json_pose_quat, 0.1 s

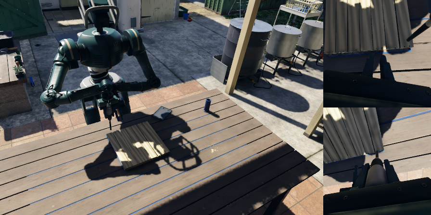R 378 -117 178, 1 0 -100, -7 -100 0, 34. L 338 -31 81, 54 -1 -84, -31 -93 -19, 15. Base. Camera 1442 -494 1104, -64 46 -61, 54 84 6
{"right": {"position": [0.378, -0.117, 0.178], "rotation": [0.000, -0.999, 0.033, -0.004], "gripper": 0.034}, "left": {"position": [0.338, -0.031, 0.081], "rotation": [0.048, -0.942, 0.181, -0.278], "gripper": 0.015}, "base": [0.000, 0.000, 0.000]}

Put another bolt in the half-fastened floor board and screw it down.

{"right": {"position": [0.377, -0.085, 0.169], "rotation": [0.002, -0.999, 0.033, -0.005], "gripper": 0.024}, "left": {"position": [0.341, 0.009, 0.081], "rotation": [0.132, -0.897, 0.327, -0.266]}}
